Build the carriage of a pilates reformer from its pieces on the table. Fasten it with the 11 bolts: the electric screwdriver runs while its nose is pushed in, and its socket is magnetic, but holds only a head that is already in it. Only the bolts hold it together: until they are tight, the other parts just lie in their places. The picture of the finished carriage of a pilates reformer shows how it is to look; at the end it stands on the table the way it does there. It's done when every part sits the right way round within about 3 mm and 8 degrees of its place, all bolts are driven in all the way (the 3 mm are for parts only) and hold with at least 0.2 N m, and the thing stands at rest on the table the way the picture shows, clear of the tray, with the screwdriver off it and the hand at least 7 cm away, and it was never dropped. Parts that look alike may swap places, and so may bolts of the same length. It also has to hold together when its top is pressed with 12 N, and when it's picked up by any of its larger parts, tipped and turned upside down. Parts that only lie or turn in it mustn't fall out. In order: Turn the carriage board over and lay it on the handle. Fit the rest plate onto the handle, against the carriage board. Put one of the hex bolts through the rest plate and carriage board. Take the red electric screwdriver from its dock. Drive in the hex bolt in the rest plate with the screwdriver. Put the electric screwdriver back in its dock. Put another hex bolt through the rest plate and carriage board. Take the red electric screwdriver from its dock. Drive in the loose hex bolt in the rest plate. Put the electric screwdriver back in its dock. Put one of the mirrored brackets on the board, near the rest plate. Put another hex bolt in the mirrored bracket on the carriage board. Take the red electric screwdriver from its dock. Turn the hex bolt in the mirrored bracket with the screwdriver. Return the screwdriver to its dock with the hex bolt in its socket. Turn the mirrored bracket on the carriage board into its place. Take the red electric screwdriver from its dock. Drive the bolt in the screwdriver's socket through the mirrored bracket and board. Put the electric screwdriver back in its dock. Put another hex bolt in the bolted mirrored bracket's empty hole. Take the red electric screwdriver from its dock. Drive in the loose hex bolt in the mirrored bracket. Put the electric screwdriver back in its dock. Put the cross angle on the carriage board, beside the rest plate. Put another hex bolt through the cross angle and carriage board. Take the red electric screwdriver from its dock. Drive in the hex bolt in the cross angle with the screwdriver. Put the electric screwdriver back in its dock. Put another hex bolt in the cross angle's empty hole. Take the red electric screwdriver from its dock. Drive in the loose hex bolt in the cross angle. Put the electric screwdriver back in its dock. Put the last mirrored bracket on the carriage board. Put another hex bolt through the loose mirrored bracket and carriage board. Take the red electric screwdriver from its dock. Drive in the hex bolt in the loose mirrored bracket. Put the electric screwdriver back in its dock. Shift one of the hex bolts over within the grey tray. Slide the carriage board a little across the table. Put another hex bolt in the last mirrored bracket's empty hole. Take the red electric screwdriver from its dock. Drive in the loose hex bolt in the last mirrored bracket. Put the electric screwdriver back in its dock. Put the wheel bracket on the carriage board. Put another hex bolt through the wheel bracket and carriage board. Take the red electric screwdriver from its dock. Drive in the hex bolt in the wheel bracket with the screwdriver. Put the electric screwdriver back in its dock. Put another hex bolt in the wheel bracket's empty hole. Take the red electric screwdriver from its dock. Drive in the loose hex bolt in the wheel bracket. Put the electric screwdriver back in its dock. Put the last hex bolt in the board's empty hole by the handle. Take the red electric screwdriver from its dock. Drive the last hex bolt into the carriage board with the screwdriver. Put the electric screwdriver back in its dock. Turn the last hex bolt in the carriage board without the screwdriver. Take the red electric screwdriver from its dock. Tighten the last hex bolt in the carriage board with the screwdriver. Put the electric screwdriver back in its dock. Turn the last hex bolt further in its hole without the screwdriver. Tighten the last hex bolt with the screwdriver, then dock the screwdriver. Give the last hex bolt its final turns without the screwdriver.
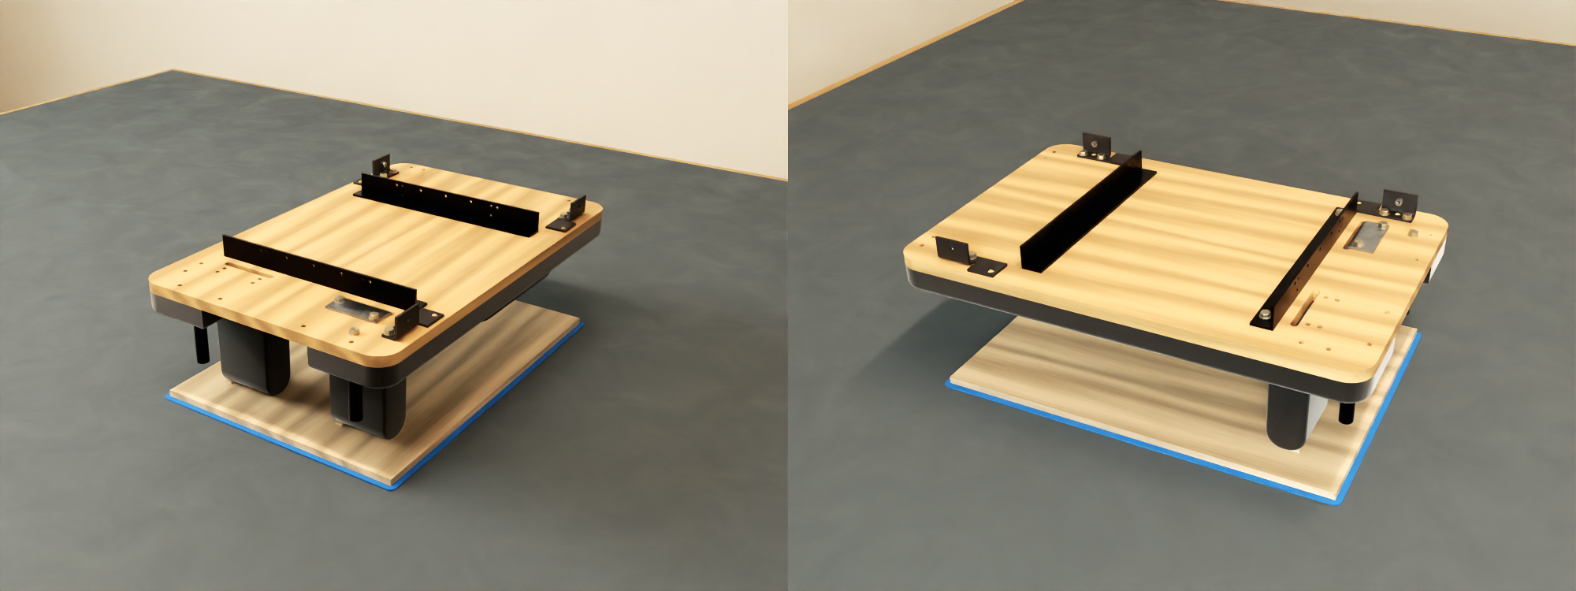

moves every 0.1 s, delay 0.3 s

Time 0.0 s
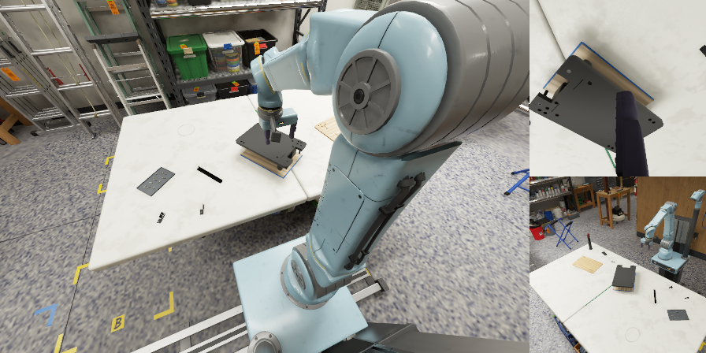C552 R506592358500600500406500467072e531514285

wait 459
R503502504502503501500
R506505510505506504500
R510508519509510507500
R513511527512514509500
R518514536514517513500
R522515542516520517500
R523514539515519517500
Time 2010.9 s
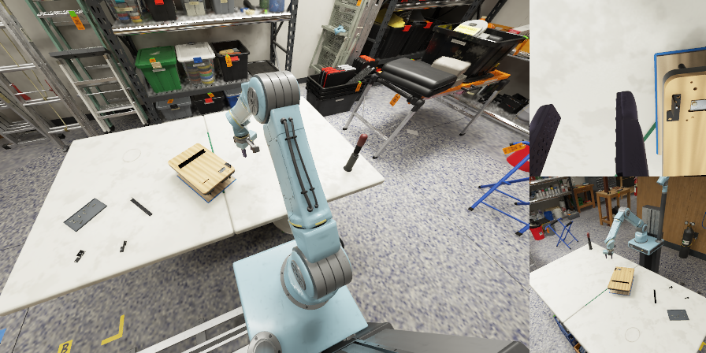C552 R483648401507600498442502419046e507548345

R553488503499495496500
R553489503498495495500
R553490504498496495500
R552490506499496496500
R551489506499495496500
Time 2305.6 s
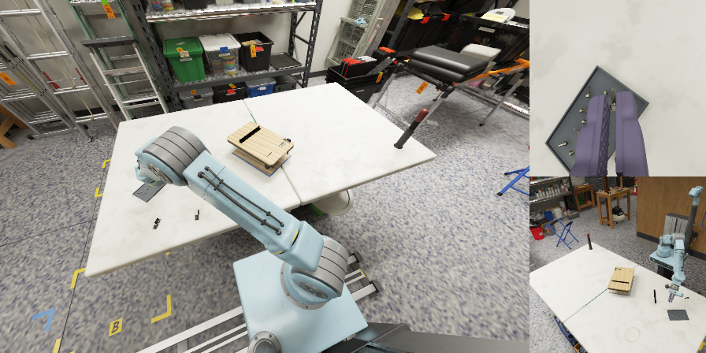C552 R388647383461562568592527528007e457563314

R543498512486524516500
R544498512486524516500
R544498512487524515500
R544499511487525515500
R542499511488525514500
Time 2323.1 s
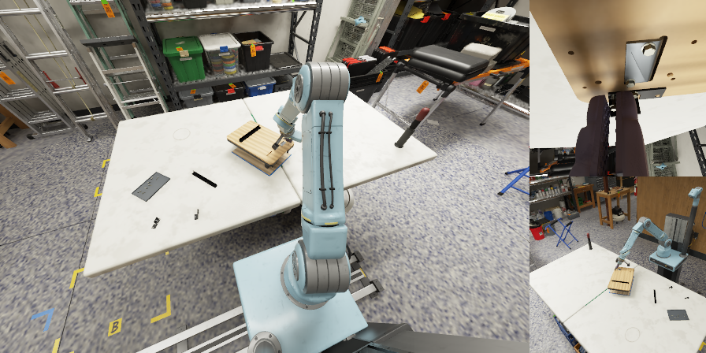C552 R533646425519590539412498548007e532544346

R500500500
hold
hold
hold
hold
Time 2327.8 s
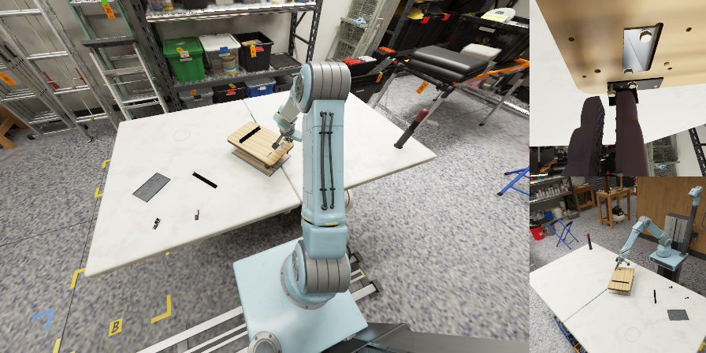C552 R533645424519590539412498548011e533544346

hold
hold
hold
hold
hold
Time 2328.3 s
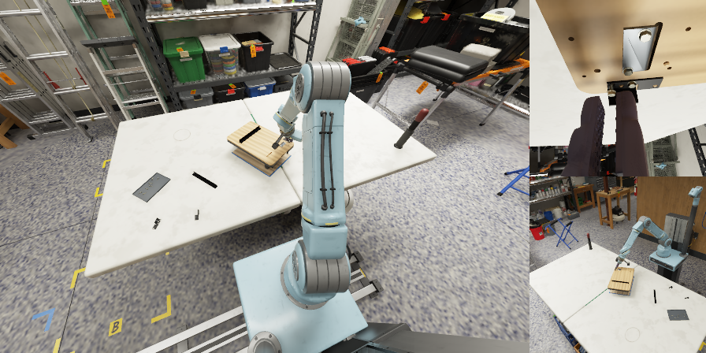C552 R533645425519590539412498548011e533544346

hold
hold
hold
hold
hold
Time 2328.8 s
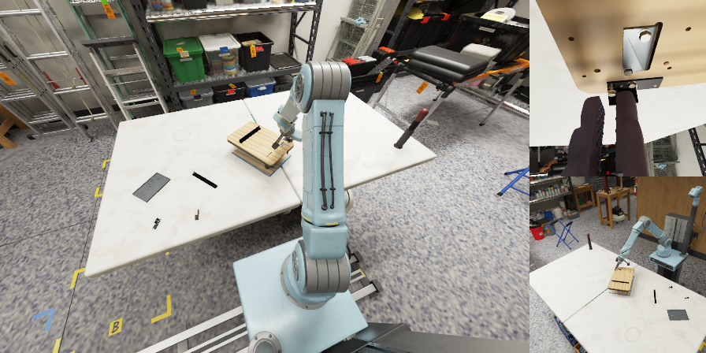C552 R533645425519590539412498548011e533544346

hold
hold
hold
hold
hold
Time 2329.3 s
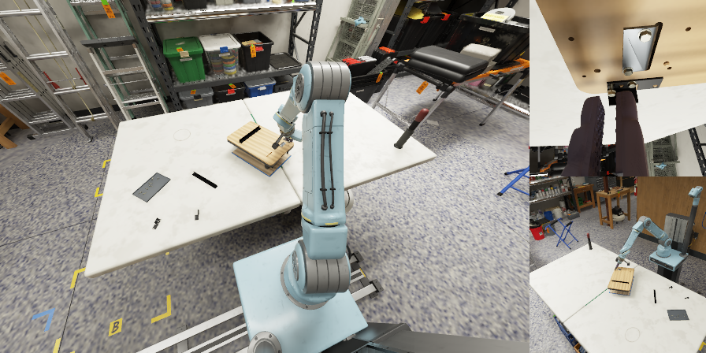C552 R533645425519590539412498548011e533544346

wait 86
R500498500
R501491499
R506484498499498499535
R516480497496492495500
R527480496492486492500
R538480494489480489500
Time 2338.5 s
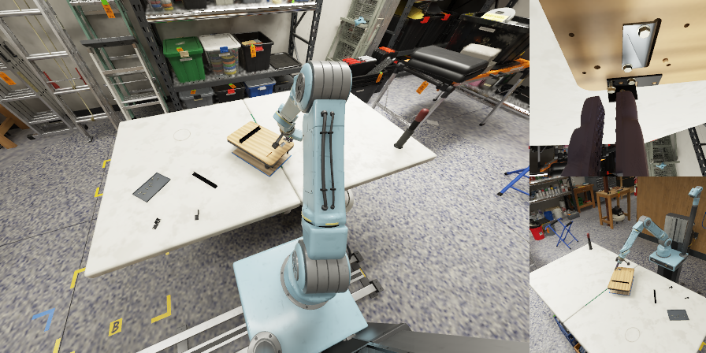C552 R533644424519590539412498548011e533543345

R546482492487476487500
R547483493485474487500e533498492
R546482493485474488500
R547482493484474488500
R546482492484474489500
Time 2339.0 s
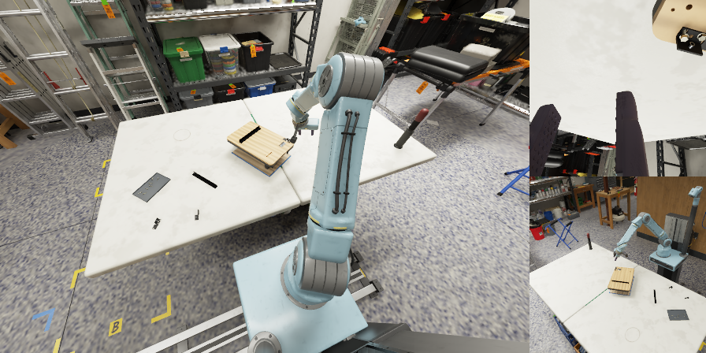C552 R550633421524592531404519519046e546539340

R548482491483473490500
R551481489482472491500
R548481491482473492500
R547481492482473492500
R548481492481473493500
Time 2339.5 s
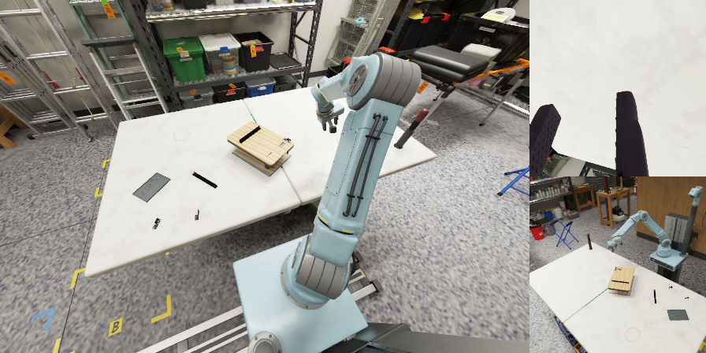C552 R576623417532593516414536463046e559539336

R548482492481474494500
R546483493481476495500e517509502
R542484493482477496500
R536488494484480497500
R528489495488485498500
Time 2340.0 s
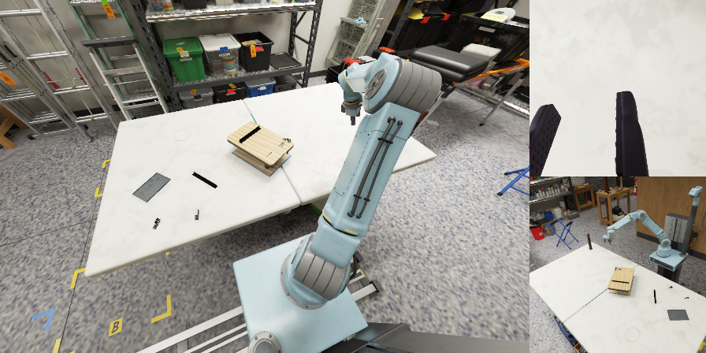C552 R603612412540591502451524416046e568541335

R521492497492490499500
R510496499496495499500
hold
R499500500
hold
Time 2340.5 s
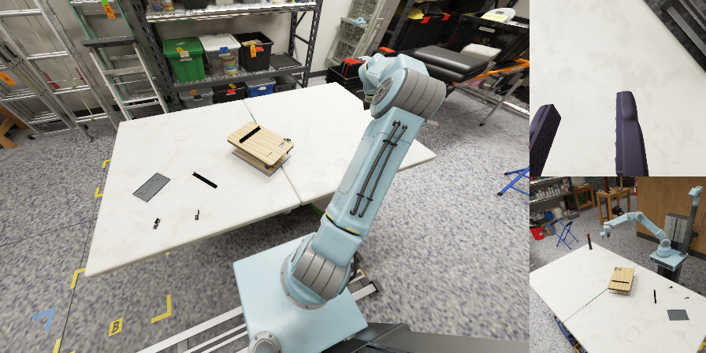C552 R621605409545589492481501402046e574546336

hold
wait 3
B500497500
B500489500
B500479500
B500468500
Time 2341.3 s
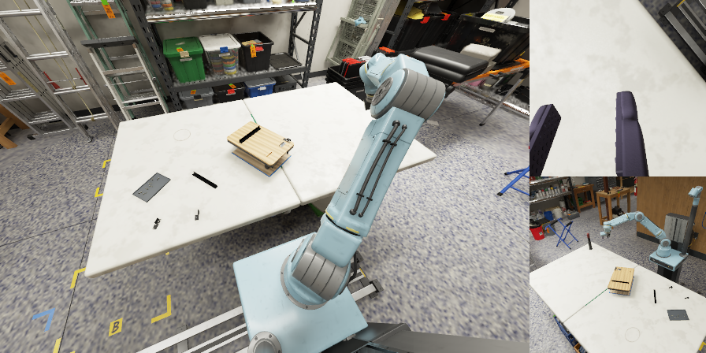C552 R621605409546588492483500402046e574546336

B500459500
B501451501
B501445501
B500441501
B501438500
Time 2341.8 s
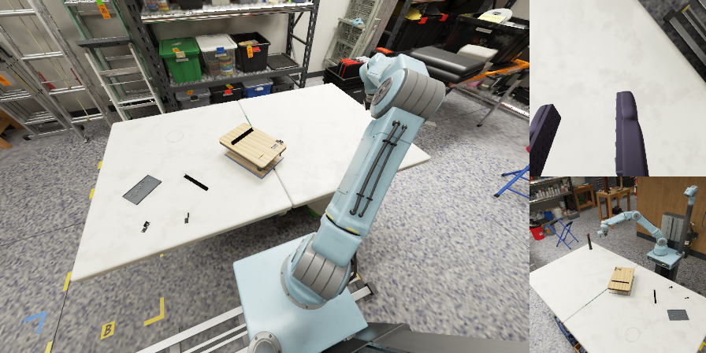C552 R621605409546588492483500402046e575546336

B501437500
B500437501
B500439501
B501443500
B501450500
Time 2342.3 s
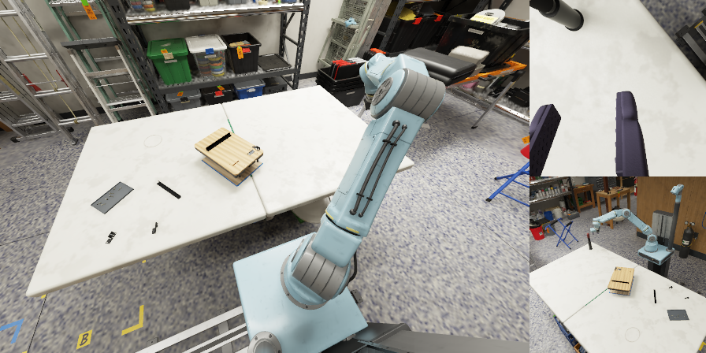C552 R621605409546588492483500402046e574546336

B500457501
B500466501
B500476500
B500486500
hold
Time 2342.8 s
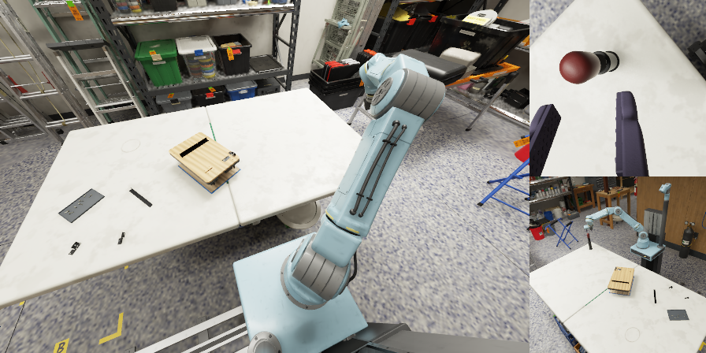C552 R621605409546588492483500402046e574546336

hold
hold
hold
hold
hold
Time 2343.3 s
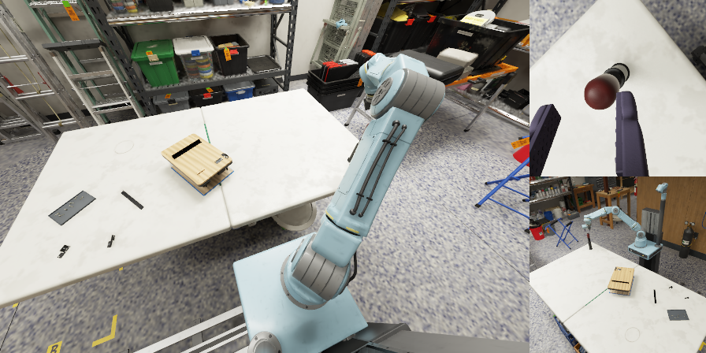C552 R621605409546588492483500402046e574546336

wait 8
R501501500
R502504500
R504507499
R502510499
R500511500
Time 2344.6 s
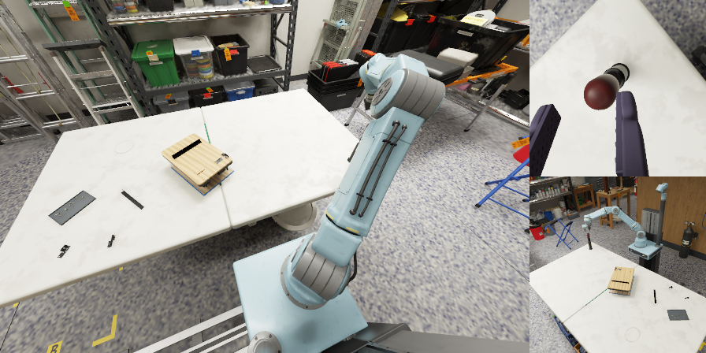C552 R621606409546588492483500402046e574546336

R499509501
R500507500
R501504500
R501502500
hold
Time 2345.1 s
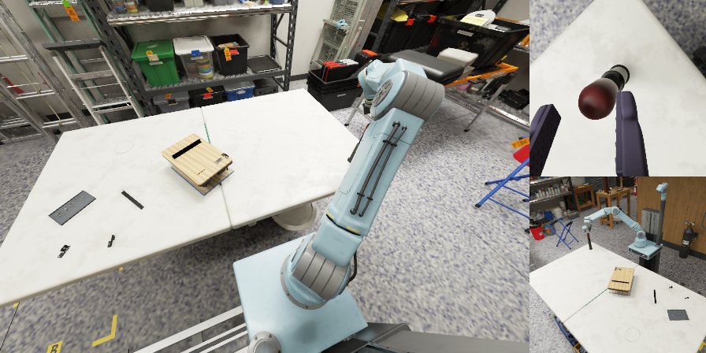C552 R622610409546588492482500402046e575547337

hold
R500500500
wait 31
R500502500
R500507500
R500512501499501500500
R500515501499500499500
R499514502499500499500
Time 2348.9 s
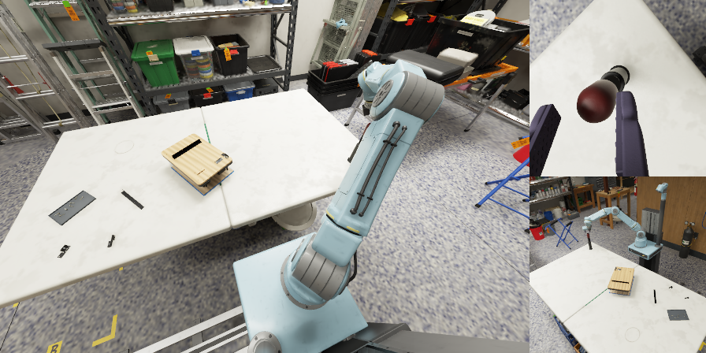C552 R622612409546588492483500402046e576547337

R499511501
R500510500
R500509499
R500509499
R500510500
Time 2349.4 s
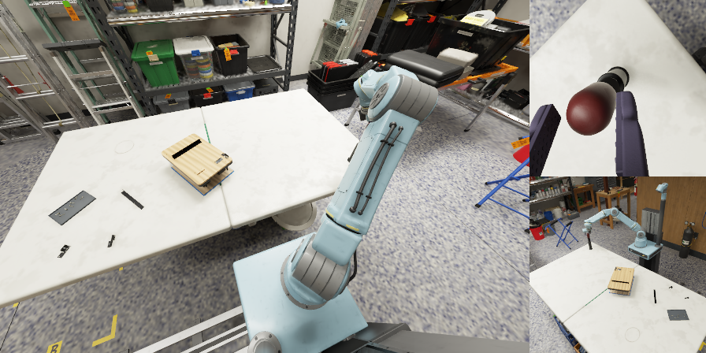C552 R622619409547588490482499402046e576550340

R500510500
R501509500
R501507501
R501504501
R500501502
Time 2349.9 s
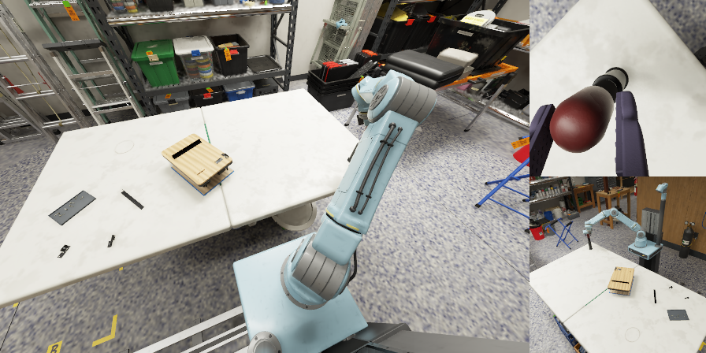C552 R622624409547588490482499402046e577551340

R500500503
R500500503
hold
hold
R500500500500500500480
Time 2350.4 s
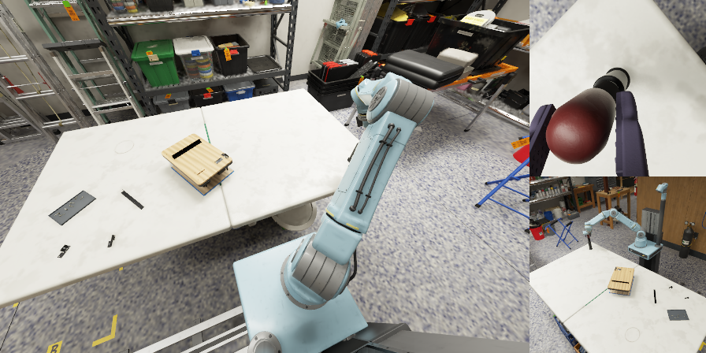C552 R622626410547588490482499402046e577553342

hold
hold
hold
hold
hold
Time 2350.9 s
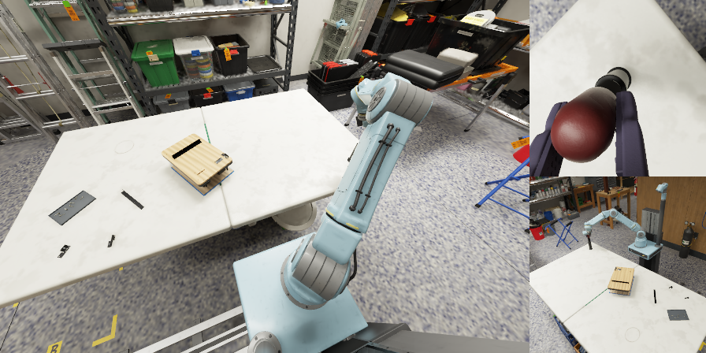C552 R622626410547588490482499402035e577553342

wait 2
R500499500
R500496500
R500493500
R500492500
R499493501
hold
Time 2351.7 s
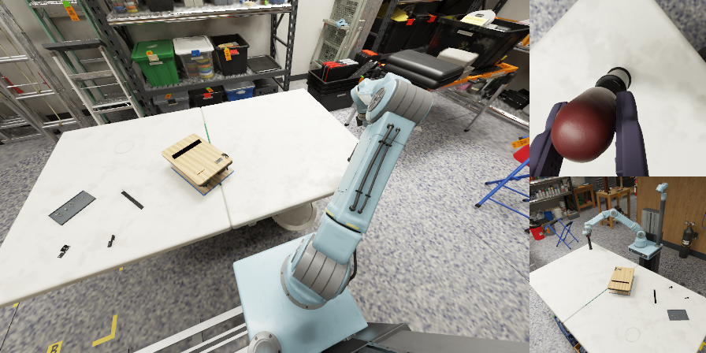C552 R622625410547588490482499402035e577553342

hold
hold
R500499500
hold
hold
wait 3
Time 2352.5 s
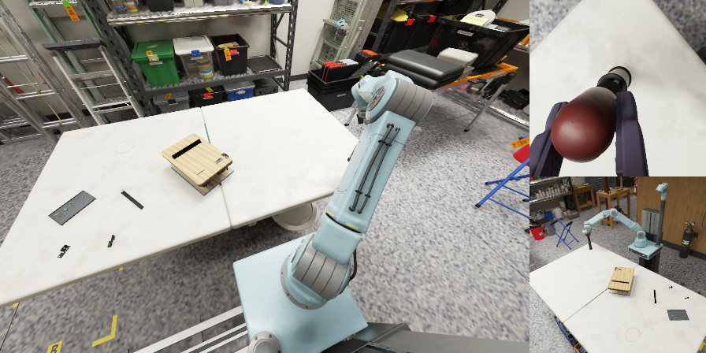C552 R622623411547588490482499402035e577552341

hold
R500498500
R501493500
R501485500
R500476500
R500468500
R499461499e496490492
R498458498
R498460499
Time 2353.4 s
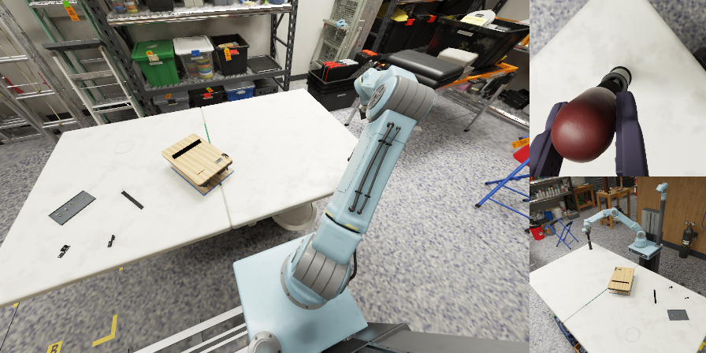C552 R623615411547588490482499402035e576551340

R498462501
R499472502
R499481501501501500500
R490485500504506500500
R477484499508512502500
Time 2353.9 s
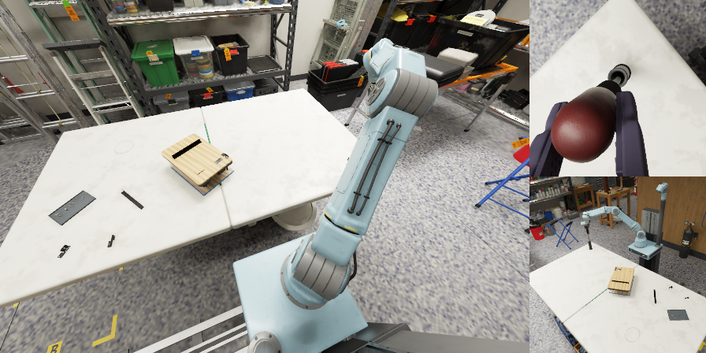C552 R622594410547588490482499402035e572546338

R464489498513519503500
R456497497515526504500
R453500497515529506500
R452500497516530507500e488485486
R453501495515530506500
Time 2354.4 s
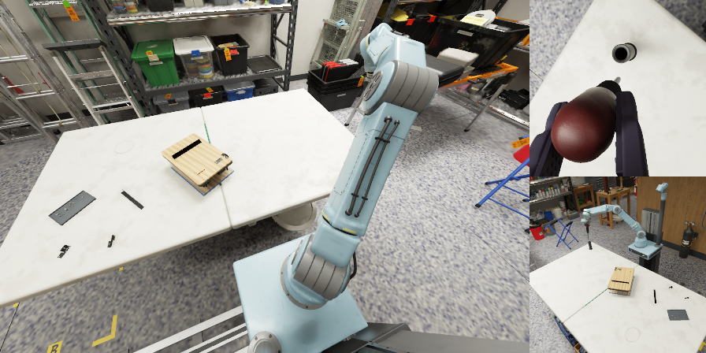C552 R610588410542591494460512409035e567542336

R451503494514531507500
R448503495513531508500
R448502494513532508500
R450502495511531508500
R450504496510532509500
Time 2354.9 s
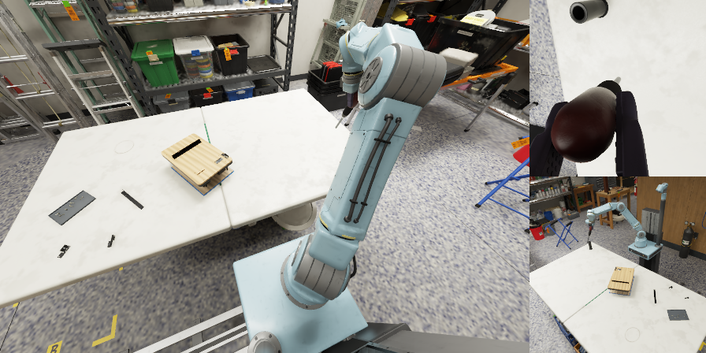C552 R583589408528596500416524452034e559533328

R450503496509532509500
R449501495509532510500
R449501495508532510500
R450502496507532511500
R451502497506531511500e489496494
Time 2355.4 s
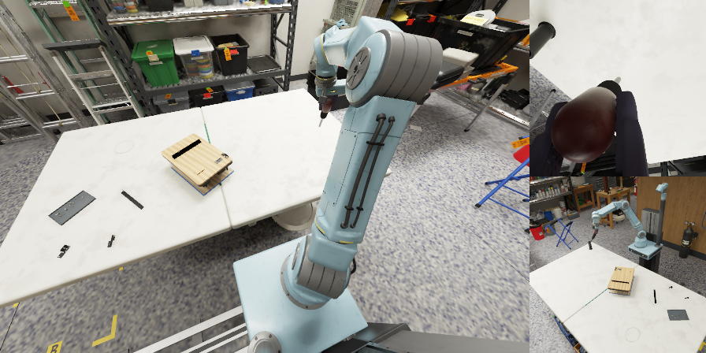C552 R555591405514599507402513513034e549527322

R450502496505532512500
R451500496503532512500
R449498496503532512500
R450500497502531513500
R450502498501532514500
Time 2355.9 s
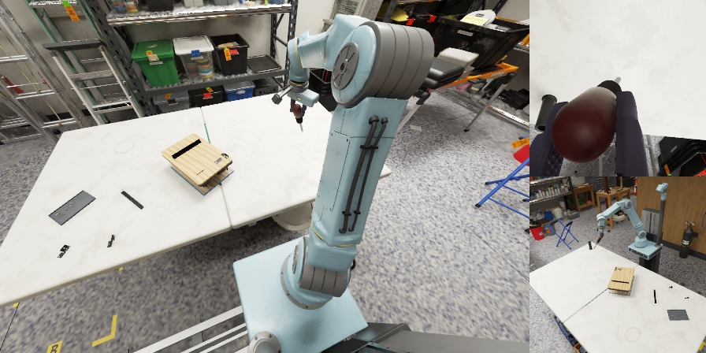C552 R527593403499599515427489568034e541524318

R450503499500532514500
R451502498499531514500
R452500496498531514500
R451500495498531515500
R452500495497530516500
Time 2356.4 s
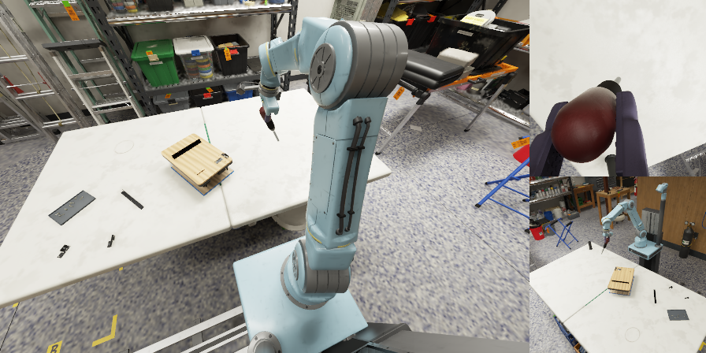C552 R499594402484596521483476596034e532523317

R453499495496530516500
R457499496495526515500
R461500496495523514500
R470502498496519511500
R478505498497513507500
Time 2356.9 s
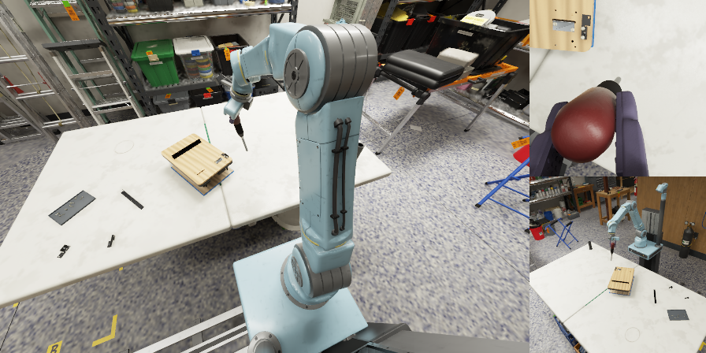C552 R473594400471591529544486589034e523524316

R488506499498507504500
R496506499500503502500
R499505499
R500503500e503501504
hold
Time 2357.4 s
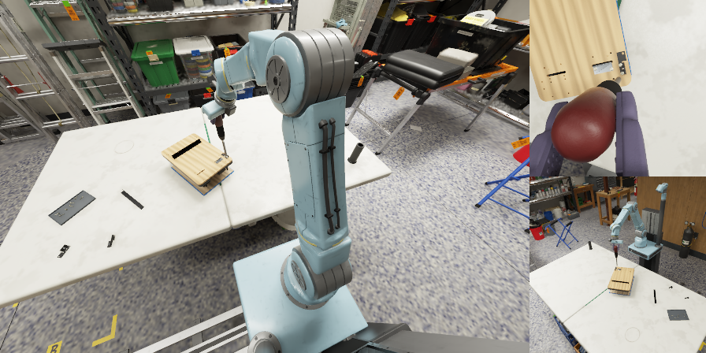C552 R460596399465588532566500575034e517525316

hold
hold
hold
hold
hold
hold
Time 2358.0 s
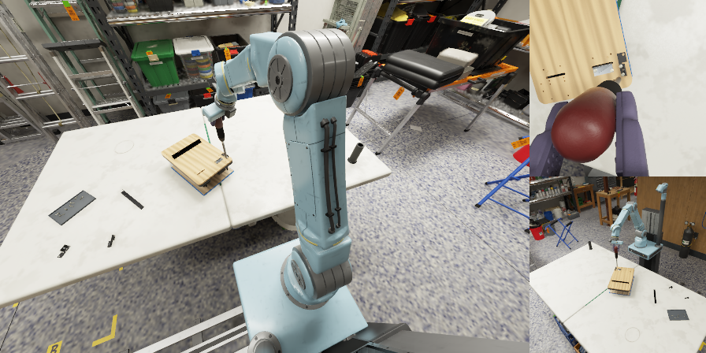C552 R460598399465588532567500575034e517525317

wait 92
R501500503
R501500507500499500500
R500502507
R499503503
R500502501
R500501500
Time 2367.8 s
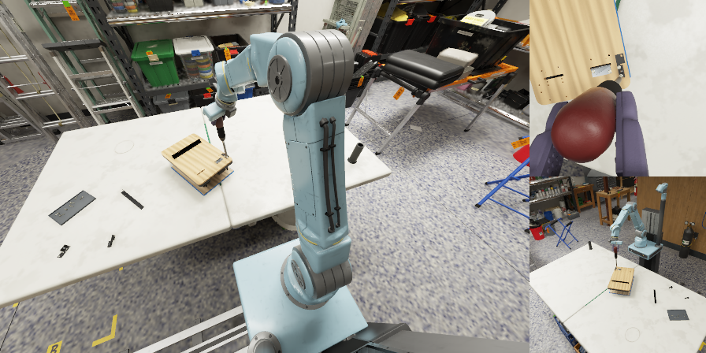C552 R460598400465588532566499575034e517526318

R500501500
hold
hold
hold
hold
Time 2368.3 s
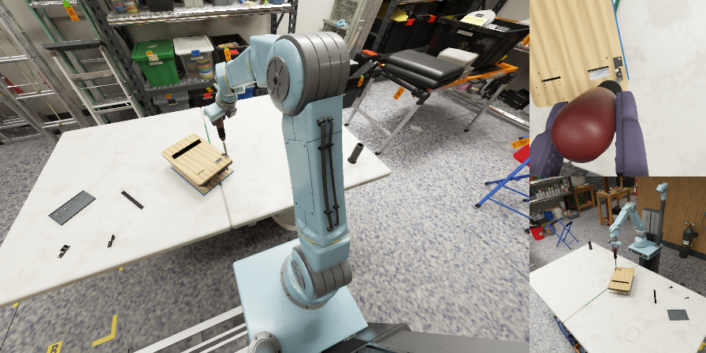C552 R460599402465588532566499575034e517526320

hold
hold
hold
hold
hold
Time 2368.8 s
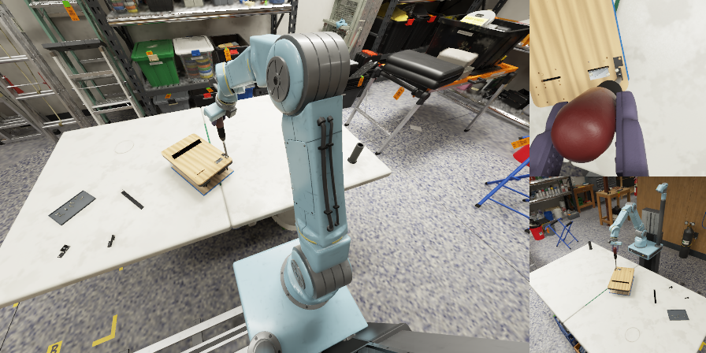C552 R460599401465588532566499575034e517526319

hold
hold
hold
hold
hold
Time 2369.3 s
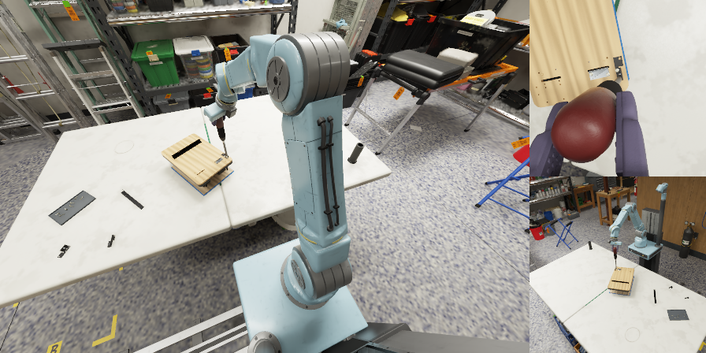C552 R460599401465588532566499575034e517526320

hold
hold
hold
hold
hold
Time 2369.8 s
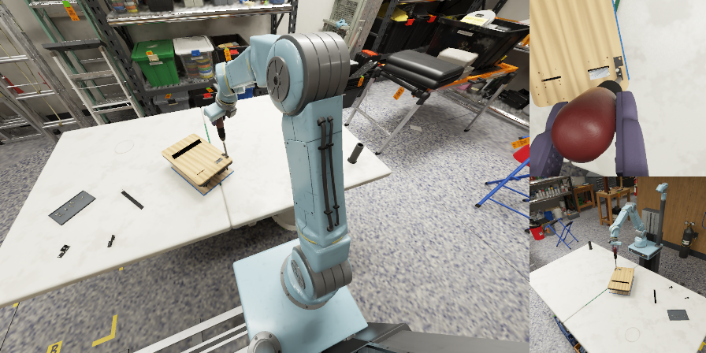C552 R460599401465588532566500575034e517526320

hold
hold
hold
hold
hold
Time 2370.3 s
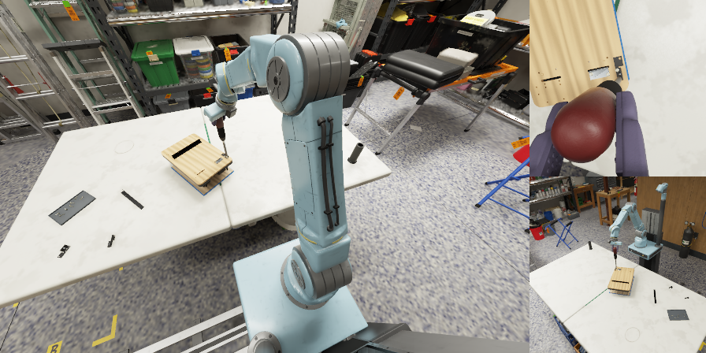C552 R460599401465588532566500575034e517526320

hold
hold
hold
hold
hold
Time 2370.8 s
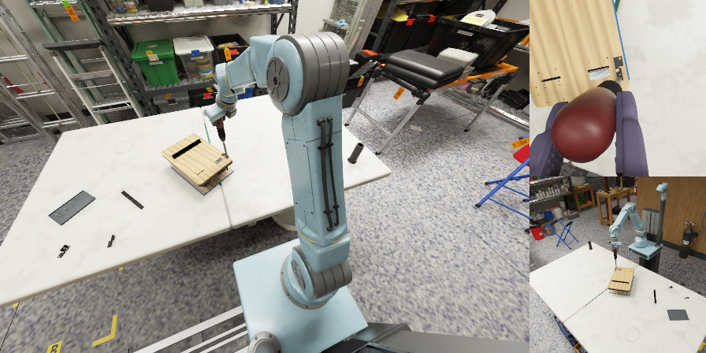C552 R460600401465588532566500575034e517527320

hold
hold
hold
hold
hold
